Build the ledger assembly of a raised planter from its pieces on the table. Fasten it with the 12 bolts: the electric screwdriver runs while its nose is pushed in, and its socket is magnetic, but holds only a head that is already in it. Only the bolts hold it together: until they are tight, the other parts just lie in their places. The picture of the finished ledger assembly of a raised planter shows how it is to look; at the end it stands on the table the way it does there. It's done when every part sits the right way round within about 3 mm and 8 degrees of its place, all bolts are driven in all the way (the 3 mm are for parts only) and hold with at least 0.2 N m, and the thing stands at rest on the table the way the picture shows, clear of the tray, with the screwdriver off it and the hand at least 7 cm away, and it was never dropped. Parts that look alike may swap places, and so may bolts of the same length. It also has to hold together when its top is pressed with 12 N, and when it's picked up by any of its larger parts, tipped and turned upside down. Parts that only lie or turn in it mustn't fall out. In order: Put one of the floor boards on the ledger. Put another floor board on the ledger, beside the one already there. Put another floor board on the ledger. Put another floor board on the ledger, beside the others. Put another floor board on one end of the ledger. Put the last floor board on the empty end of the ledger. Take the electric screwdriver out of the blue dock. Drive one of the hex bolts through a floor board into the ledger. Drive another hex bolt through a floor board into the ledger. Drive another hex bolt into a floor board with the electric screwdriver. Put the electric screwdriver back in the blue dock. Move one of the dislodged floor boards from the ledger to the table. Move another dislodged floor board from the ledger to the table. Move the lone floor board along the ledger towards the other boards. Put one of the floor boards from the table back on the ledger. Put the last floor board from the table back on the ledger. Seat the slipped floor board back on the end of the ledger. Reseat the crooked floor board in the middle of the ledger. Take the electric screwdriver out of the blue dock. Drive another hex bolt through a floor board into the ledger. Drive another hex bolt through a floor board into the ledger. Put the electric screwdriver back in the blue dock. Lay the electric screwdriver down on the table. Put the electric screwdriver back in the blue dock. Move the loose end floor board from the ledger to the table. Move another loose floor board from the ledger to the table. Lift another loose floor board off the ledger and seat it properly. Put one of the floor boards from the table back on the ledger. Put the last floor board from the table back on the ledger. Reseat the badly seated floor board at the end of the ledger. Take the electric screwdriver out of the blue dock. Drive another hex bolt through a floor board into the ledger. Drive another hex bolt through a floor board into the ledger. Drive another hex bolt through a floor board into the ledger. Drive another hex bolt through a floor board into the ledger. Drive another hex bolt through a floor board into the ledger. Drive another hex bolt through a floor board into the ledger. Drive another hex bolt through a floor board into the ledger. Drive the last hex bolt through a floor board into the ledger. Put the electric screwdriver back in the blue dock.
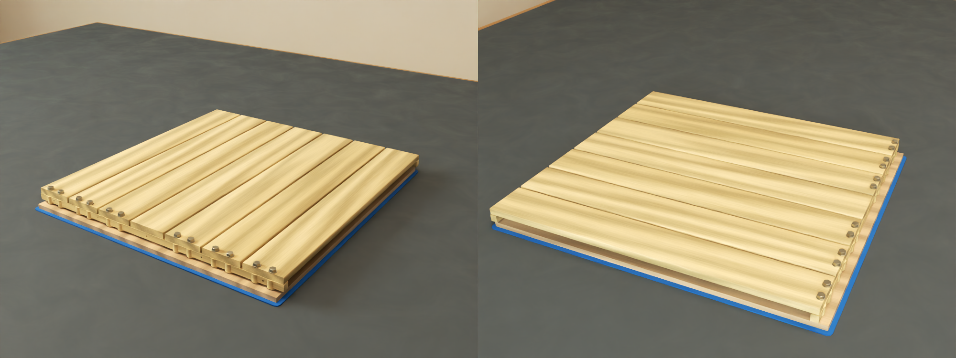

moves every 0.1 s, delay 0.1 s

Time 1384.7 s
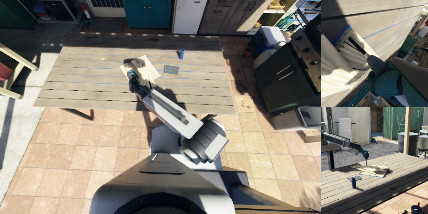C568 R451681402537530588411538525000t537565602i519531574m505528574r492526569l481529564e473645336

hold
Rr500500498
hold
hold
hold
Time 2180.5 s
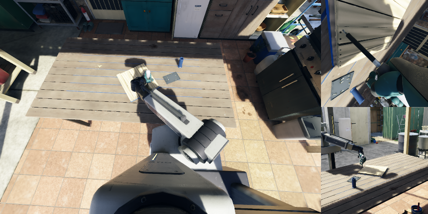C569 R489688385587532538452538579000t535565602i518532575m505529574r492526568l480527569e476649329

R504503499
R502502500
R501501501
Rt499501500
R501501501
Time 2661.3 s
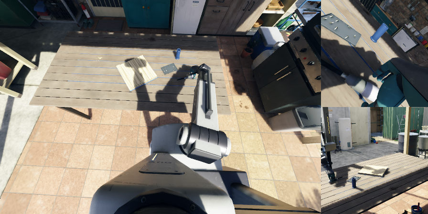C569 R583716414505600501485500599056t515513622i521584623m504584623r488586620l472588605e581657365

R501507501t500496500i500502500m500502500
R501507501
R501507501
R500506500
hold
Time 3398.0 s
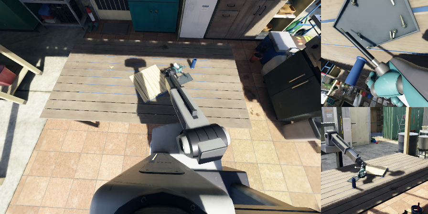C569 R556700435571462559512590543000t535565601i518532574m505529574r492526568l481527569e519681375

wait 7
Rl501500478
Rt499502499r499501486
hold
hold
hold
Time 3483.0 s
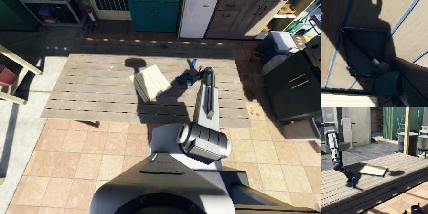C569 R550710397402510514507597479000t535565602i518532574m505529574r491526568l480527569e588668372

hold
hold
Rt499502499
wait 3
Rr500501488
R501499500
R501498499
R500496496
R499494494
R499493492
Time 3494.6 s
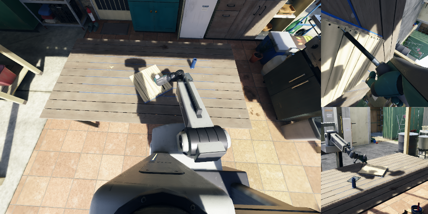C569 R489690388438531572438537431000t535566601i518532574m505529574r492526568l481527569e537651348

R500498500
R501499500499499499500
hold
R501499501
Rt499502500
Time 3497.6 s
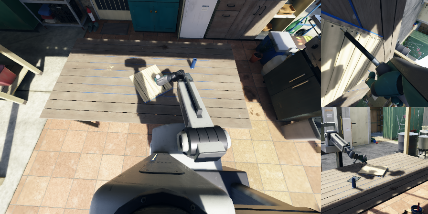C569 R491689388437529572437535431000t536565603i518532574m505529574r491526568l481527569e541653348

R519491498502500516500
R519493499502500516500r500501488
R518494499503500515500t499502499
R514497499502500511500
hold
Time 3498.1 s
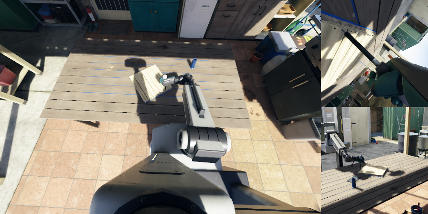C569 R501684386432505573429518432000t535565602i518532574m505529574r492526568l481527569e552661347

hold
hold
R501499500
hold
hold
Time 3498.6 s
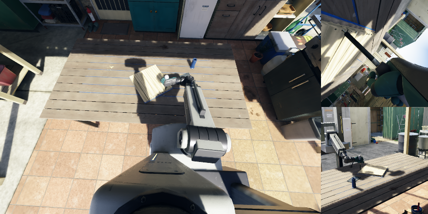C569 R501685386432504573429518432000t535565602i518532574m505529574r492526568l481527569e552662347

hold
R501500501
hold
Rt499503499
Rl501500479
hold
Rr500501488
hold
Rl502501479
hold
Rt499502498
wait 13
Rt499502500
hold
hold
hold
hold
hold
Rt498502498
hold
hold
hold
Rt499502499
hold
hold
hold
hold
hold
hold
hold
hold
hold
hold
hold
hold
R500499500
hold
hold
hold
hold
hold
hold
hold
hold
hold
hold
hold
hold
Rl501501480
hold
hold
hold
hold
hold
hold
hold
Rr499500487
Rl502501479
hold
hold
hold
Rr500501488
hold
hold
hold
hold
hold
hold
hold
hold
Rr500501488l501500479
hold
hold
hold
hold
hold
Rt500503499l502501479
Rr500502488
hold
hold
hold
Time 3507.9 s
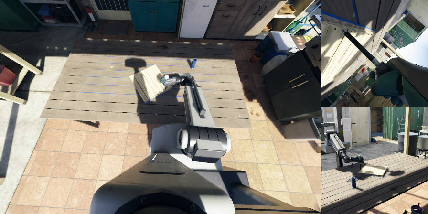C569 R501684386432504573429518432000t536566601i518532574m505529574r492526568l481527569e552662347

Rt498502498
hold
hold
Rt499502499
hold
R500500501
hold
hold
hold
hold
Rr499501488
hold
hold
hold
hold
hold
Rt498502500
hold
hold
hold
Rt499502498
hold
Rr500502488
Rt499502499
hold
hold
hold
hold
hold
Rr500501488
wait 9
Rl501500479
Rt499503499
hold
hold
hold
Rr499501488
hold
Rl502501479
Rt499502498
hold
hold
hold
Rr500501488
hold
hold
hold
R501501501
R501502501
R500502501
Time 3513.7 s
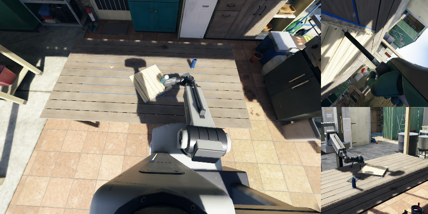C569 R501685386432504573429518432000t535566601i518532574m505529574r492526568l481527569e552662347

hold
R500501501
R500501501t498502499
hold
hold
hold
Rt499502499
hold
hold
hold
Rl501500479
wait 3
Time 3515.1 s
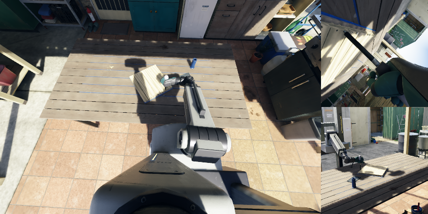C569 R500686387432505573429518432000t535565602i518532574m505529574r492526568l481527569e552662347

hold
Rt499501500l502501479
hold
hold
hold
Rt499502499
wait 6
Rr500501487
hold
hold
Rt499503498
hold
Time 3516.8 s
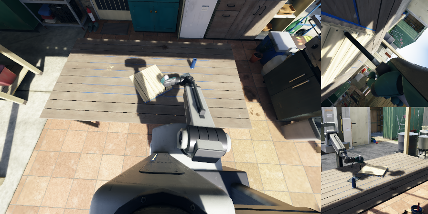C569 R500686387432505573429518432000t535565602i518532574m505529574r492526568l481527569e552662347

hold
hold
hold
hold
hold
hold
Rt499502499
hold
hold
hold
Rr500501488
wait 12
R500501501
R500502501
R500503501
R499503501
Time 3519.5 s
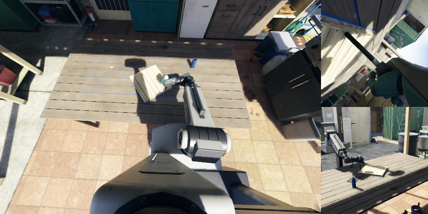C569 R500686387432505573429518432000t535565602i518532574m505529574r492526568l480527569e551663347

R499503502
R500503502
hold
hold
hold
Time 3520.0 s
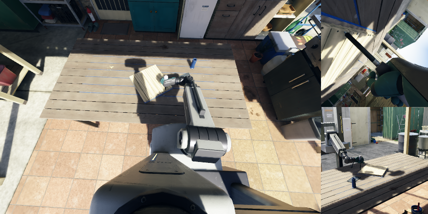C569 R500686387432506573429518432000t535565602i518532574m505529574r492526568l480527569e551663348

hold
hold
hold
hold
R500502501
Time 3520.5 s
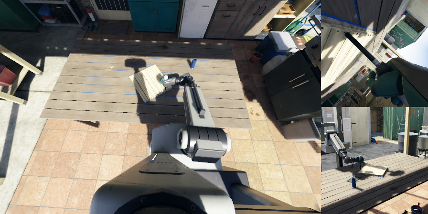C569 R500686387431506573429518432000t535565602i518532574m505529574r492526568l480527569e551663348

hold
hold
R500502502
hold
R501503501
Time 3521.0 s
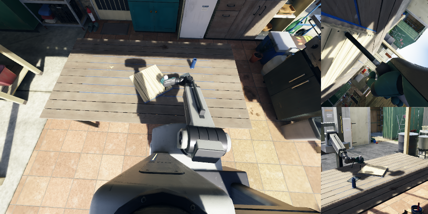C569 R500687387431506573429518432000t535565602i518532574m505529574r492526568l480527569e551663348

hold
hold
hold
hold
hold
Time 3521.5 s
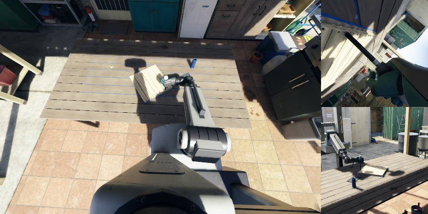C569 R500687387431506573429518432000t535565602i518532574m505529574r492526568l480527569e551663348

R500502501
R500503501t498502499
hold
hold
R501502502t499502499l501500479
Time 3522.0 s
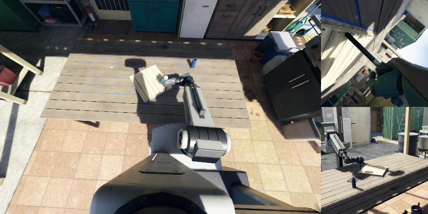C569 R500687387431506573429518432000t535565602i518532574m505529574r492526568l480527569e551663348

hold
hold
R500503501r499501488
Rl502501479
hold
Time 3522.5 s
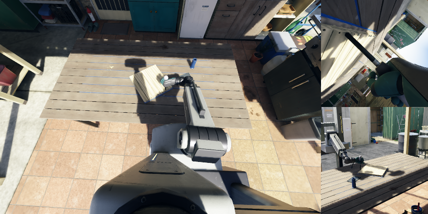C569 R500687387432506573429518432000t535565602i518532574m505529574r491526568l480527569e551664348

hold
hold
Rr500502488
hold
hold
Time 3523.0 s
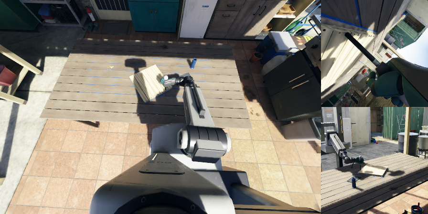C569 R500688387432506573429518432000t535565602i518532574m505529574r491526568l480527569e551664348

hold
R500503502
Rr500501488
hold
hold
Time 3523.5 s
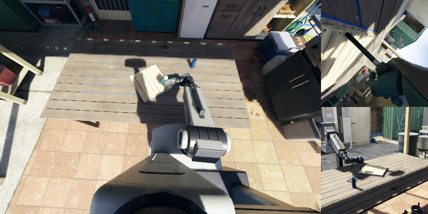C569 R500688387431506572429518432000t535565602i518532574m505529574r492526568l480528569e551664348

hold
R501503501l502500478
hold
R500502501
hold
hold
Rr501501488
hold
hold
hold
Rr500501488
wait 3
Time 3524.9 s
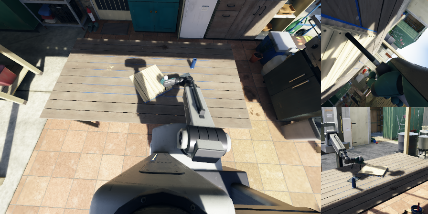C569 R500688387432506573429518432000t535565602i518532574m505529574r492526568l480527569e551664348

R501500501
R502498500
R502497500r500500487
R501497500
R501495500r499500487
R501494501
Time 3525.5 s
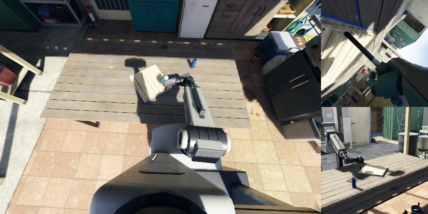C569 R500686387432505573429518432000t535565602i518532574m505529574r492526568l481527569e552663347

R501494501
R501495501t499503499
Rr500501488
hold
hold
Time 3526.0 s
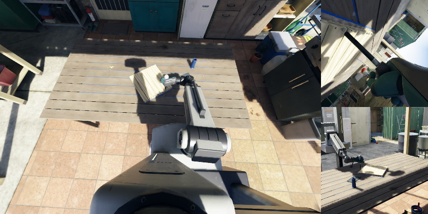C569 R500684387432504573429518432000t535565601i518532574m505529574r491526568l480527569e552661347

hold
hold
Rt499503498
hold
hold
hold
hold
hold
Rr500502488
hold
Rt499502498
hold
hold
hold
hold
Rl502500478
hold
hold
hold
hold
Rr499502487
Rt499502500
hold
hold
hold
hold
hold
Rt498502498
hold
hold
Rt499502499
hold
hold
hold
Rr500502487
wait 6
R501498500500500499500
R502493498504497497500
R504489497509494495500
R507490497512493494500t499503499l502500477
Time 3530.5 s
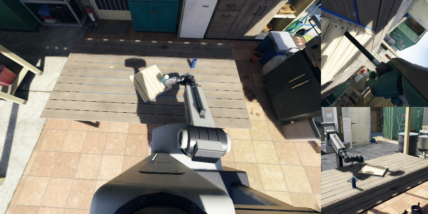C569 R501682386429502570433526431000t535565602i518532574m505529574r492526568l481527569e553659347

R511493499514492493500
R515496499514492493500
R518499499514491493500
R519501500514491492500
R521503502514492492500
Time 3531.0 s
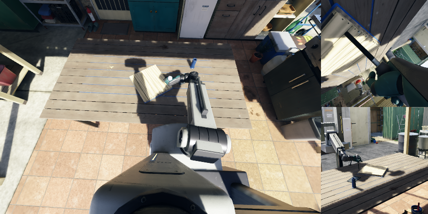C569 R509680384418494557449552432000t535565602i518532574m505529574r492526568l481527569e559655350

R523505502514492492500l502501478
R525507502514492492500
R526510502514492492500
R528512502514491492500
R530514502514491492500t499502498
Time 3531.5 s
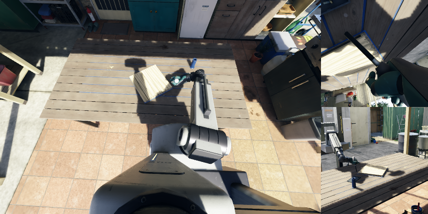C569 R523685384409493540470578445000t535565602i518532574m505529574r492526568l481527569e569655354

R531515502514492492500
R530517502514492492500
R529519502514492492500
R529523502514492492500
R528525502514492492500
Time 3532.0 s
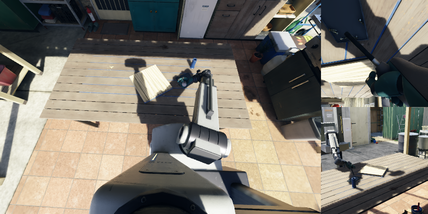C569 R538694384403496525486592463000t535566601i518532574m505529574r492526568l481527569e581660357

R524525501513492492500r499502488
R519524501511493493500
R513521501508496495500
R507516501504498496500
R502508500
